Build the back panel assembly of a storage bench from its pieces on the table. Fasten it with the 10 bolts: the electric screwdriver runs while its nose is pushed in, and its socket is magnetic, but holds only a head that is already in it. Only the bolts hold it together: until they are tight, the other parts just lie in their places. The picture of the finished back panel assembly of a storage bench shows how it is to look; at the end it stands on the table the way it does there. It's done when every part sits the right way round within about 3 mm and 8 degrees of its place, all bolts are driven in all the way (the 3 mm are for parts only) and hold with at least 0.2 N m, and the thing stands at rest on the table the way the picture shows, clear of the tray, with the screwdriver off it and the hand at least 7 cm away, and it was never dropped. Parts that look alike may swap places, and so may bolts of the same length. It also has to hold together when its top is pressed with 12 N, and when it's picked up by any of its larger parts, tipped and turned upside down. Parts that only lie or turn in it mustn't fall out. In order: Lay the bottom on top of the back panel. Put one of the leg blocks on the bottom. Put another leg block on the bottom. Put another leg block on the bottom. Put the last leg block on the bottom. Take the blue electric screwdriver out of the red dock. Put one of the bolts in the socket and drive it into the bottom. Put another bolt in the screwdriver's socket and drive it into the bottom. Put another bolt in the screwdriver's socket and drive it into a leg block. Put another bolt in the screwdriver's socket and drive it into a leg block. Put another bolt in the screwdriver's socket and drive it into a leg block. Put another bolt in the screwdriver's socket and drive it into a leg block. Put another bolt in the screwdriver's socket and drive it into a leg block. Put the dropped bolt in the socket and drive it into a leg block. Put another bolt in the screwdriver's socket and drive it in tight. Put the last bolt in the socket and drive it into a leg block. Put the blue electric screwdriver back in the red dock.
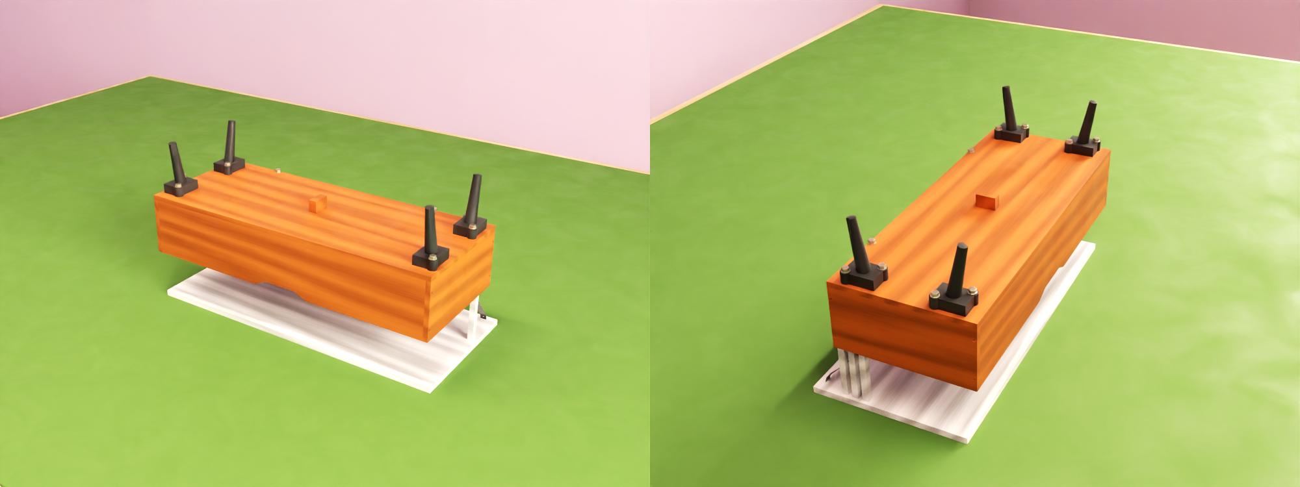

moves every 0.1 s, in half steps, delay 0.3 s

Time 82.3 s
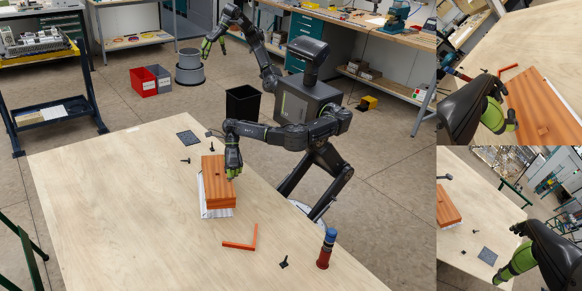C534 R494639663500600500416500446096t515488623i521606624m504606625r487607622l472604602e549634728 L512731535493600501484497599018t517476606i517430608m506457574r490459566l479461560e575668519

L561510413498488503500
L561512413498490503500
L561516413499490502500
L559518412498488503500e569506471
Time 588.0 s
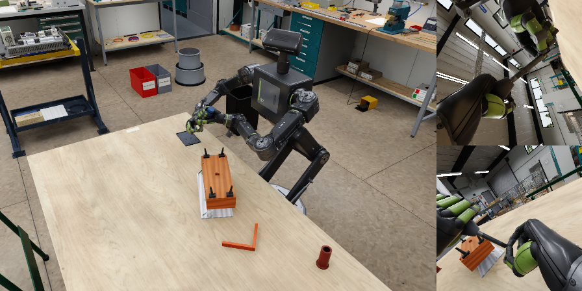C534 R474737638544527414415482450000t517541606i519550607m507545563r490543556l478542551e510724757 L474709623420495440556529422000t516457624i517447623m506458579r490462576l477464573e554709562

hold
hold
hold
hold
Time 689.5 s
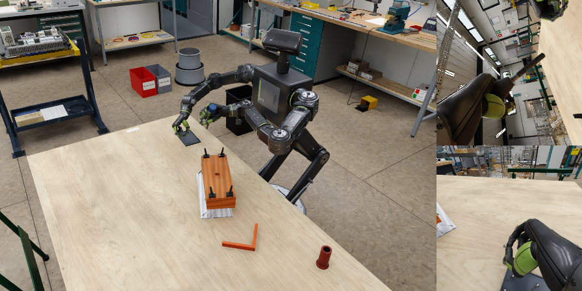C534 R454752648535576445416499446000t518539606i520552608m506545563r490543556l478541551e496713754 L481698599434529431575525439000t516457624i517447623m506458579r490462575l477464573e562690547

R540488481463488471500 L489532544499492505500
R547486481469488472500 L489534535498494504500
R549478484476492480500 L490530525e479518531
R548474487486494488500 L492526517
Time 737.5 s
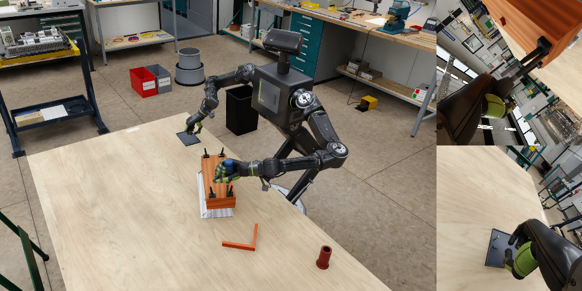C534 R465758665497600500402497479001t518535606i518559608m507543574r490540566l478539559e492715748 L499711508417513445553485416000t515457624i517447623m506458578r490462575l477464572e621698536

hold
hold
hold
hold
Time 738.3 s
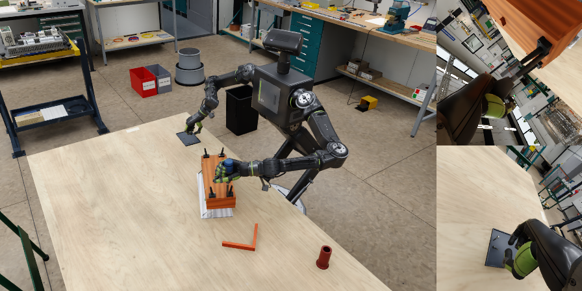C534 R465758665497600500402497479001t518535606i518559608m507543574r490540566l478539559e492715748 L499711508417513445553485416000t515457624i517447623m506458578r490462575l477464572e621698536

hold
hold
hold
hold
hold
hold
hold
hold
hold
hold
hold
hold
hold
hold
hold
hold
hold
hold
hold
Lt503486495
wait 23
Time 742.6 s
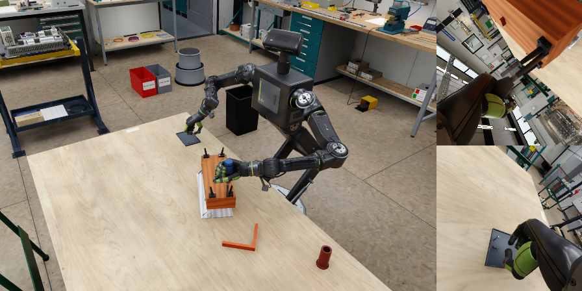C534 R465758665497600500402497479001t518535606i518559608m507543574r490540566l478539559e492715748 L499711508417513445553485416000t516457624i517447623m506458578r490462575l477464572e621698536

Lt502486495
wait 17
R500500500498498501500 L502504503
R500506500498492501500 L502500503
R501512497499486503500 L502498503
R501518495499482503500 L500496504
R501520495499480503500 L500496500502500499500
R501518495498478504500 L498498497505500497500
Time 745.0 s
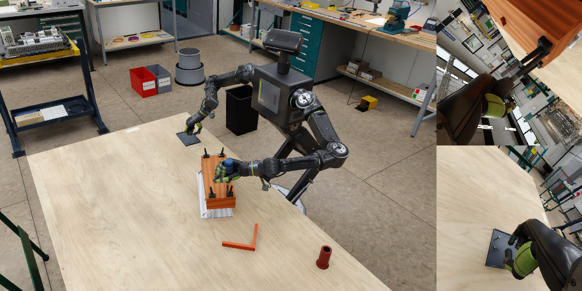C534 R464759665496600499403496475001t518535606i518559608m507543574r490540566l478539559e493714749 L499710508417513445553485416000t516457624i517447623m506458578r490462575l477464572e622698536

R501518497498480504500 L498500492510498494500
R502518499499482503500 L494502487518498491500
R503518498498488501500 L492506484522498489500
R502518499498494501500 L491508482525496487500
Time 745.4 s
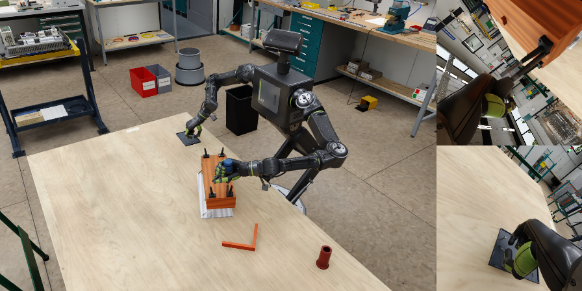C534 R464764663494600497409493460001t518535606i518559608m507543574r490540566l478539559e494713751 L498711507418516446553487416000t516457624i517447623m506458578r490462575l477464572e621697536

R503514501 L491510482526496484500
L491512482526498484500e468488494
R501500502 L493512485523496488500
L497510490519496489500
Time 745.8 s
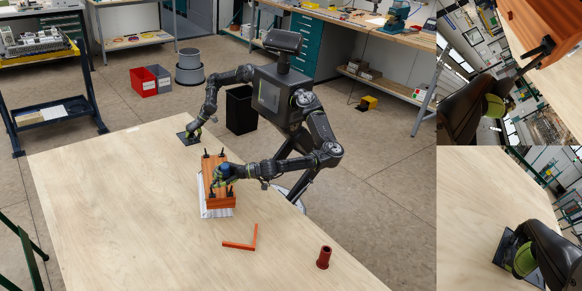C534 R464768663493600497412492453001t518535606i518559608m507543574r490540566l478539559e495713753 L496714502421534448554497416000t516457624i517447623m506458578r490462575l477464572e614696535

L499506494515498491500
hold
L501496502505500497500
L501490502
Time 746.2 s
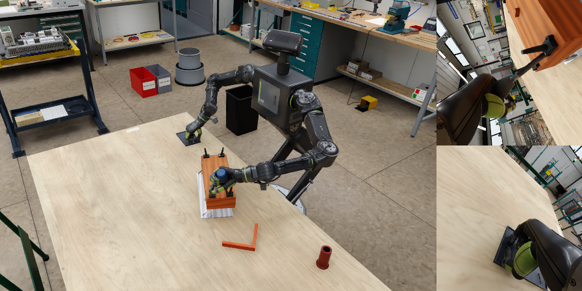C534 R464769662493600496412492453001t518535606i518559608m507543574r490540566l478539559e495713753 L495717499426547453556505417000t516457624i517447623m506458578r490462575l477464572e609695534

L500486500
L500486500500498500500
L500490500
hold
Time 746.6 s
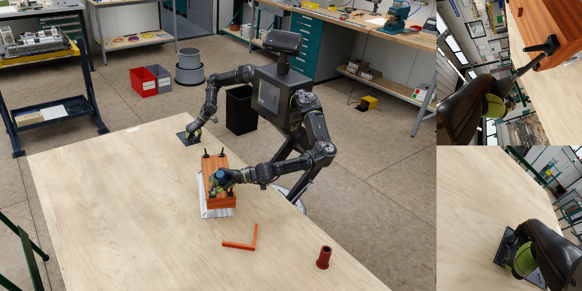C534 R464769662493600496412492453001t518535606i518559608m507543574r490540566l478539559e495713753 L495717499426549454556506417000t516457624i517447623m506458578r490462575l477464572e608694534

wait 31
R501500502
hold
R501502502
hold
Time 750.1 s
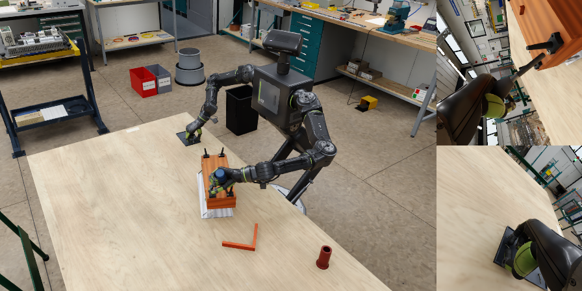C534 R464769663493600496412492453001t518535606i518559608m507543574r490540566l478539559e495713753 L494716498426548453556506418000t516457624i517447623m506458578r490462575l477464572e608694534

R501502502
hold
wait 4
R501500502
hold
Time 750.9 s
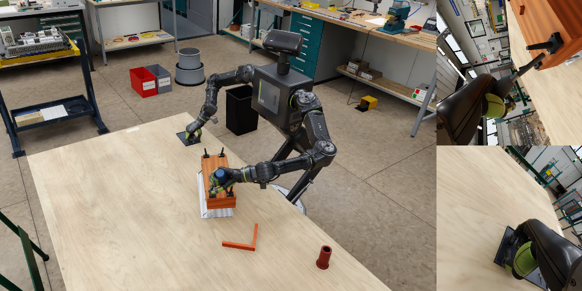C534 R464769662493600496412492453001t518535606i518559608m507543574r490540566l478539559e495714753 L494716498426548453556506418000t516457624i517447623m506458578r490462575l477464572e608694534

Rt500504500i501495500
hold
Rt500504500i501495500
Ri500495499
Rt500502500
R501500502t500500501i500499500
Rt500501499i500498499
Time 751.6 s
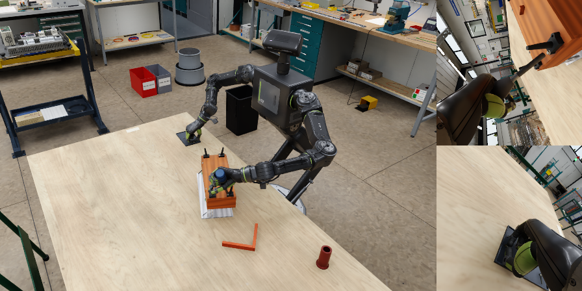C534 R464769662493600496412492453000t518539606i519554608m507543574r490540566l478539559e495714753 L494716498426548453556506418000t516457624i517447623m506458578r490462575l477464572e608694534

R502502503t501503497i501496497m500500497r500500497l501501498
hold
Rt500504498i501495497m500500497r500500497l501501497
Ri501495498m500500497r500500497
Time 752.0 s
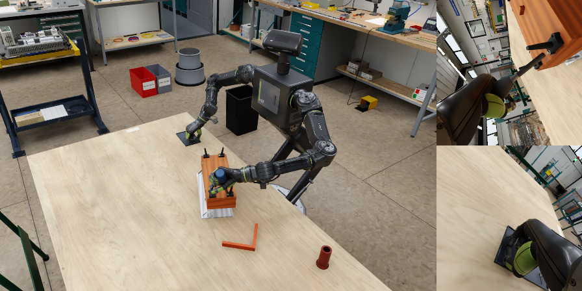C534 R464769662493600496412492453000t518539606i519552608m507543574r490540565l479539559e495714753 L494716498426548453556506418000t516457624i517447623m506458578r490462575l477464572e608694534

Rm500500497l500500498
Rt500503499i501496498m500500497r500500497l500500498
Rm500500497r500500497l500500498
Rm500500497l500500498
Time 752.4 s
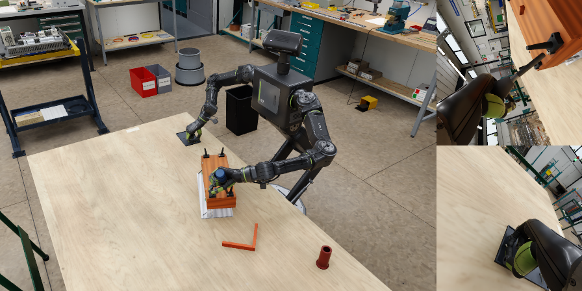C534 R465769663493600496412492453000t518539605i519552608m507543570r490540562l479540556e495714753 L494716498426548453556506418000t516457624i517447623m506458578r490462575l477464572e608694534

Rm500501498r500501498l500501498
hold
Rr500502499e552560497
hold
hold
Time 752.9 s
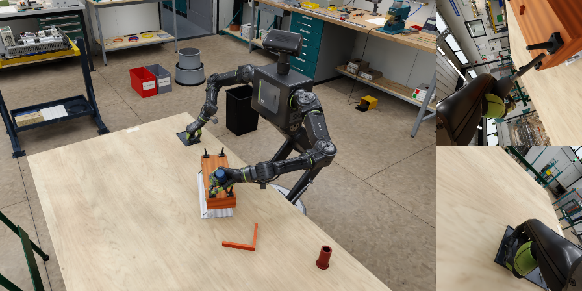C534 R465769663493600496412492453000t518539605i520552608m507544566r490540559l479540553e496714753 L494716498426548453556506418000t516457624i517447623m506458578r490462575l477464572e608694534

hold
hold
hold
hold
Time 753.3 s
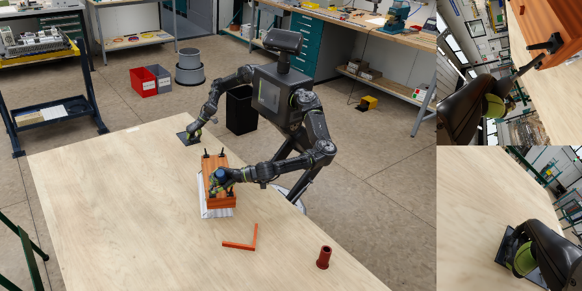C534 R465769663493600496412492453000t517539605i520552608m507544566r490542558l479541553e502721753 L495716498426548453556506418000t516457624i517447623m506458578r490462575l477464572e608693534

hold
hold
Rt501503499
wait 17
R499496503 L502486503
R499484503 L502468503
R502468499500498500500 L499450514
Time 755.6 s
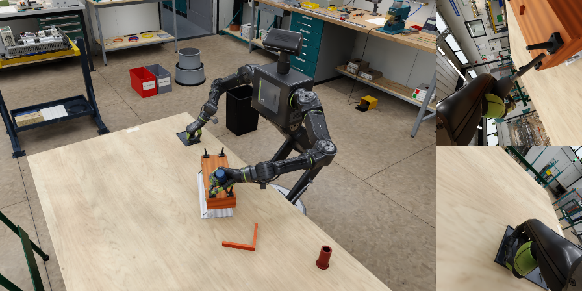C534 R465769663493600496412492453000t517539605i520552608m507544566r490542558l479541553e502721753 L494716498426548453556506418000t516457624i517447623m506458578r490462575l477464572e608693534

R504456491500494500500t501503499 L496440535501496502500
R505450481500490500500 L493438558503494505500
R505450469499486498500 L489448579502492508500
R504458465492484495500 L490462591502490508500e524468497
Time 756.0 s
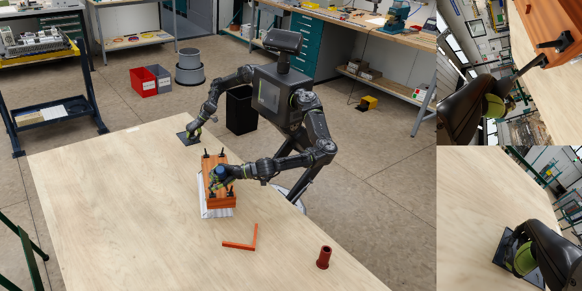C534 R465766662493600496412492452000t518539606i520552608m507544566r490542558l479541553e501720753 L494711499426548453556506418000t516457624i517447623m506458578r490462575l477464572e608691534

R504472472485488490500 L491472590502490508500
R503482482481492484500 L493478584501492506500
R500484488478492483500 L494482579501492506500
R502490492478494483500 L493488572503494505500
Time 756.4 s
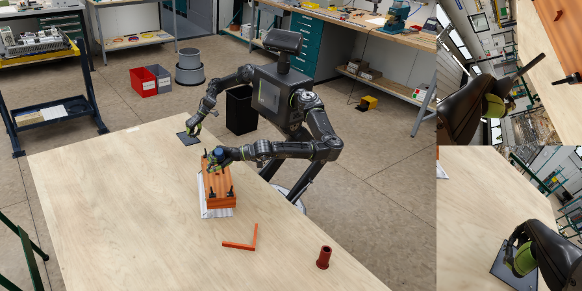C534 R466756655496600492418493443000t518539606i520552608m507544566r490542558l479541553e496720749 L492700517427545448562510422000t516457624i517447623m506458578r490462575l477464572e615684533

R502492492478496483500e507478519 L492490575502494508500e485536502
R502494492476494480500 L491494581502490508500
R502494492474494476500 L488496589502488508500
R502494492471494475500 L486494597501488509500
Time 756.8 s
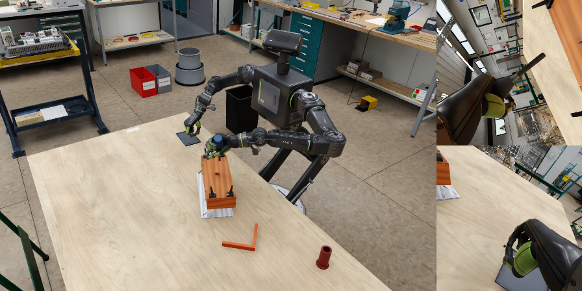C534 R466753652508597478420494441000t518539606i520552608m507544566r490542558l479541553e497717752 L490697531428542445565513425000t516457624i517447623m506458578r490462575l477464572e614682533

R502492492470496474500 L487492602499488510500
R502492492470496474500 L487498602499490510500
R502492492470494474500 L487502602499490510500
R502494492473496474500 L489504598499488510500
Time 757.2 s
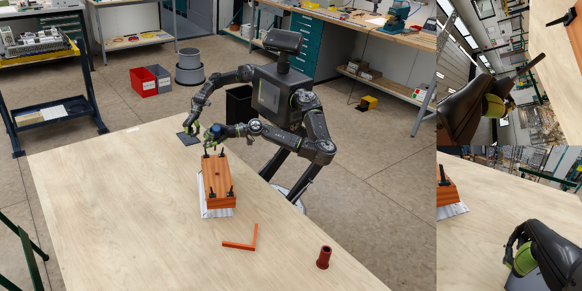C534 R467752649526588461422496438000t518539606i520552608m507544566r490542558l479541553e498713756 L487696551430538440570518431000t516457624i517447623m506458578r490462575l477464572e606694534

R505494492473496474500 L489506598498490508500
R506492491472496473500 L486508597498490508500
R507490489472496473500 L485512595498490508500
R509492488472494473500 L485516595500490507500e417540571
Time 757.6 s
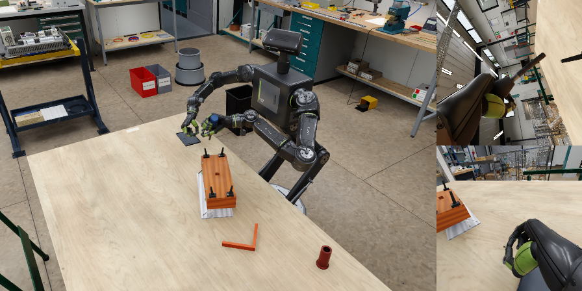C534 R468750646545568443423498436000t518540606i520552608m507544566r490542558l479541553e500714756 L483697575433531433574524437000t516457624i517447623m506458578r490462575l477464572e583710543

R509492488473496474500 L488520596500490507500
R507490489475496478500 L487526594497492507500e433532578
R507488489479496480500 L484532589497492507500e441520573
R509486488483498484500 L484536573499494505500
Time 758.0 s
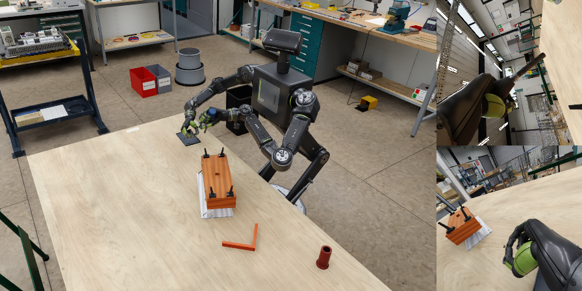C534 R469748643558547434425499434000t518540606i520552608m507544566r490542558l479541553e503722753 L480700594436526428576528442000t516457624i517447623m506458578r490462575l477464572e569718555

R510484489488498488500 L486536553499496503500
R509484492 L492532529
R508482493 L497524514
L500510504
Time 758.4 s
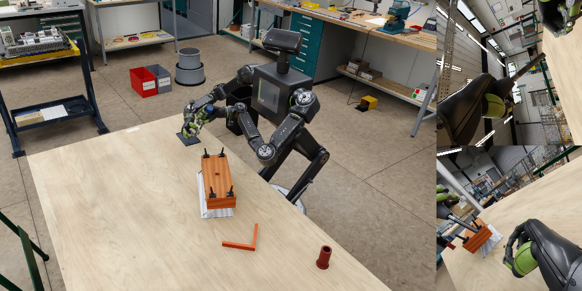C534 R471745641565526429426499432000t518540606i520552608m507544566r490542558l479541553e507730748 L476707613439521424578530446000t516457624i517447623m506458578r490462575l477464572e557724571

L501500502
hold
hold
hold
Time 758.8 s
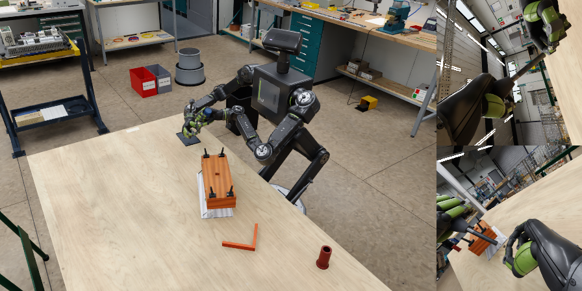C534 R472742639566523429427500432000t518540606i520552608m507544566r490542558l479541553e507730748 L475713617439521423579530446000t516457624i517447623m506458578r490462575l477464572e556727575

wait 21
R506496499
R510492497
R509490495
R507490496
